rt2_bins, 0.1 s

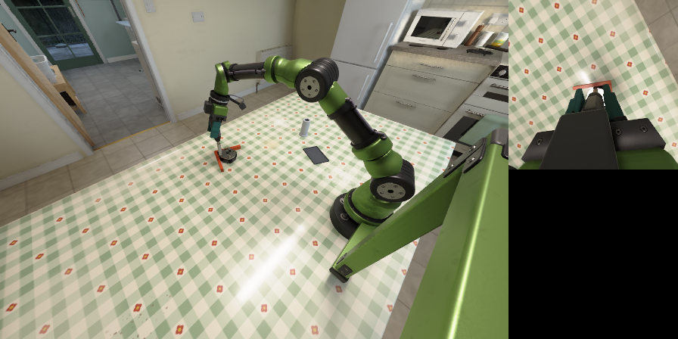R 572 169 158, 13 33 -94, 93 -36 0, 37. Camera 38 445 547, 50 -47 -73, -69 -73 0

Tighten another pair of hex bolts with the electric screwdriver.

0 132 126 128 128 128 128 184
